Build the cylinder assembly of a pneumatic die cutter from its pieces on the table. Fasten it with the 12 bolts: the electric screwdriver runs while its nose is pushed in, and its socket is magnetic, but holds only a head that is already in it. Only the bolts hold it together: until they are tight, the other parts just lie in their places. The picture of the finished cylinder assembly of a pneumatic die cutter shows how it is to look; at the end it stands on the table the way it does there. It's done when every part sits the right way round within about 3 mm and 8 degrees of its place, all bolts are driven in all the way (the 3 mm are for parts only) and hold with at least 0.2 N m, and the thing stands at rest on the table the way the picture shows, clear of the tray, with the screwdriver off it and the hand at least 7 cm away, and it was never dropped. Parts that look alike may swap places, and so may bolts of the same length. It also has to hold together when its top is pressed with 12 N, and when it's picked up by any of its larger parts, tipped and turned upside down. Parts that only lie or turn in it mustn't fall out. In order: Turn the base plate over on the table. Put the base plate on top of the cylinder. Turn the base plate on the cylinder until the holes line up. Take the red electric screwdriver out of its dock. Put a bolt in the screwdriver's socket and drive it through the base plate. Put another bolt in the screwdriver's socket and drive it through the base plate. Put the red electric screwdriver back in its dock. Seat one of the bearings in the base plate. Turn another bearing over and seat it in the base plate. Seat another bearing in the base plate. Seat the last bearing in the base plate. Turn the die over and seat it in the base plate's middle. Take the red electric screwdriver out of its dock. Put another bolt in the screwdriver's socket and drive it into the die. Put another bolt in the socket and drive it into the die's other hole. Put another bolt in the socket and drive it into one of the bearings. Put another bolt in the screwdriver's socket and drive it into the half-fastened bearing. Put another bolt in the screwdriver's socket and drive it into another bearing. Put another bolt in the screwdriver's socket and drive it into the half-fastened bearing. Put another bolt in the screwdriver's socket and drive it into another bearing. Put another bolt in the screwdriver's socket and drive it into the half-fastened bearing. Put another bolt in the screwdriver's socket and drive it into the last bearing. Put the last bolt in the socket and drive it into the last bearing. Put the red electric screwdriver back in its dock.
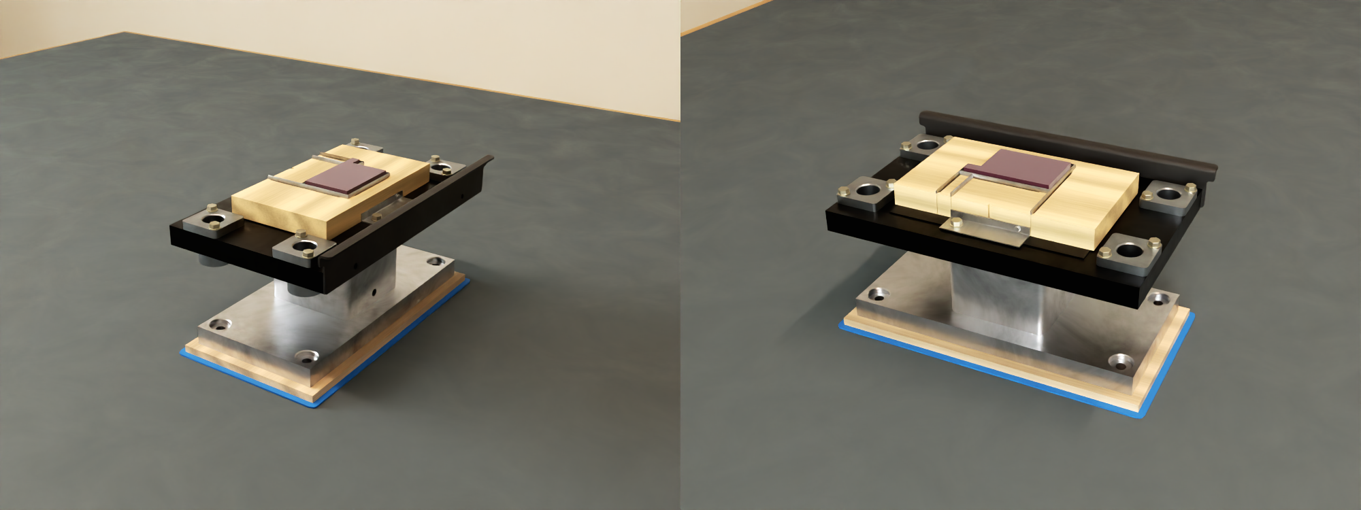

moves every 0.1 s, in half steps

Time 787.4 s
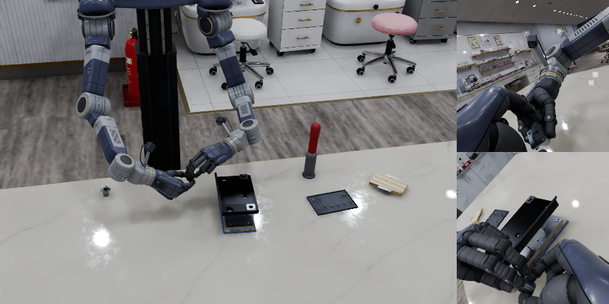C535 R473763593555539574568529433007t517531624i517561625m507545562r490542556l479542551e390723640 L478758596440576475545558568039t515480624i523426626m506426626r490460566l479461559e517743702

L500502500
L500502500503502503500
hold
L497500500
